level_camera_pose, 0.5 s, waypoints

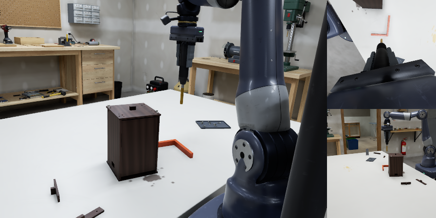R 78 110 928, 0 100 0, -72 0 70, 33. Base. Camera 436, 2 29 96, 100 -6 0
R520527482500600500428500570033 B500500500

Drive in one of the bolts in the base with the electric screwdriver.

R505518456500600500428500570000
